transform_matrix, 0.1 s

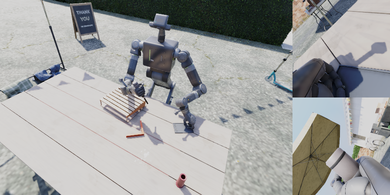R 493 91 328, -42 75 51, 90 43 11, 0, tips 36 63 103, 20 35 71, 6 34 71, -9 29 67, -21 28 66. L 433 450 -3, 2 5 -100, -28 -96 -5, 0, tips 18 -41 104, 19 -55 106, 6 -45 63, -10 -42 56, -22 -42 51. Base. Camera 1292 431 948, -70 -29 -65, -42 90 5
right matrix: 0.141 0.897 -0.420 0.493 -0.506 0.430 0.748 0.091 0.851 0.107 0.514 0.328; gripper: 0.000; thumb: 0.036 0.063 0.103; index: 0.020 0.035 0.071; middle: 0.006 0.034 0.071; ring: -0.009 0.029 0.067; little: -0.021 0.028 0.066
left matrix: 0.960 -0.280 0.020 0.433 -0.280 -0.959 0.047 0.450 0.006 -0.050 -0.999 -0.003; gripper: 0.000; thumb: 0.018 -0.041 0.104; index: 0.019 -0.055 0.106; middle: 0.006 -0.045 0.063; ring: -0.010 -0.042 0.056; little: -0.022 -0.042 0.051
base: 0.000 0.000 0.000

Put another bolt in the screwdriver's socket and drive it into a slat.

right matrix: 0.138 0.896 -0.421 0.493 -0.502 0.430 0.750 0.091 0.854 0.108 0.510 0.329; thumb: 0.034 0.066 0.101; index: 0.021 0.045 0.055; middle: 0.005 0.044 0.059; ring: -0.010 0.042 0.051; little: -0.022 0.038 0.047
left matrix: 0.960 -0.281 0.013 0.431 -0.281 -0.959 0.044 0.450 0.000 -0.046 -0.999 -0.007; thumb: 0.019 -0.045 0.103; index: 0.020 -0.051 0.105; little: -0.021 -0.041 0.051
